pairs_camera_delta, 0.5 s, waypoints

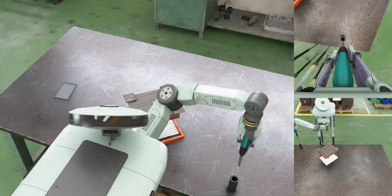R 403 199 1396, 1 73 68, 97 15 -18, 27. Base. Camera 1448, -1 -73 -69

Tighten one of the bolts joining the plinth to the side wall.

position x=+0 y=-9 z=-8 rotation rx=+0.1 ry=+0.0 rz=+0.0 grip=-27
